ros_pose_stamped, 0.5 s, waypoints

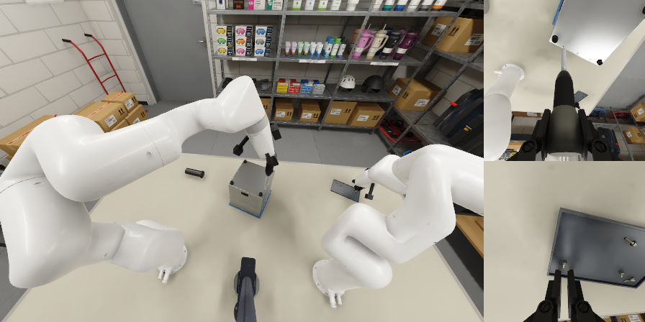R 509 -595 801, 20 -4 -98, 22 98 0, 8. L 329 -51 1163, 6 -42 -91, 99 14 0, 34. Camera -81 9 1568, 68 8 -73, 11 -99 0
right_pose: {position: {x: 0.5094, y: -0.5945, z: 0.8015}, orientation: {x: 0.110, y: 0.989, z: -0.010, w: 0.102}}
right_gripper: {position: 0.0080}
left_pose: {position: {x: 0.3287, y: -0.0507, z: 1.1631}, orientation: {x: 0.640, y: 0.737, z: -0.141, w: 0.164}}
left_gripper: {position: 0.0337}

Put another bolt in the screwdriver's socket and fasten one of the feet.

right_pose: {position: {x: 0.5096, y: -0.5954, z: 0.7895}, orientation: {x: 0.116, y: 0.988, z: -0.011, w: 0.103}}
right_gripper: {position: 0.0090}
left_pose: {position: {x: 0.3279, y: -0.0508, z: 1.1566}, orientation: {x: 0.641, y: 0.737, z: -0.141, w: 0.164}}
left_gripper: {position: 0.0198}
